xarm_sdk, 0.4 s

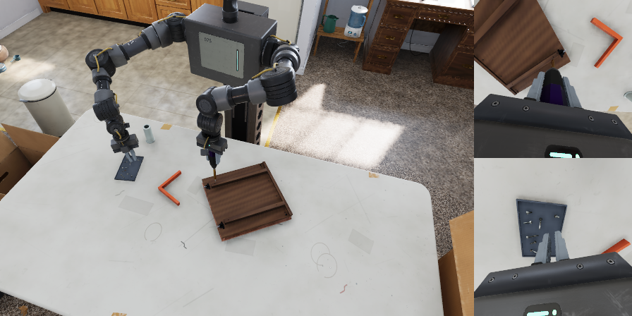R 551 -264 52, 1 15 -99, -67 74 10, 10. L 500 154 219, 0 0 -100, -1 -100 0, 33. Base. Camera 1174 589 1166, -58 -28 -76, -45 89 1
right.set_servo_cartesian([550.7, -263.7, 52.3, 174.1, 6.0, -138.6])
right.set_gripper_position(77)
left.set_servo_cartesian([499.8, 154.4, 219.2, -179.8, 0.2, -0.3])
left.set_gripper_position(256)
base.move(0.0, 0.0, 0.0)

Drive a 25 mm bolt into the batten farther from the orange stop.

right.set_servo_cartesian([557.7, -284.9, 36.2, 179.4, 0.1, -160.4])
right.set_gripper_position(112)
left.set_servo_cartesian([499.2, 154.1, 220.6, -179.7, 0.1, -0.3])
left.set_gripper_position(2)
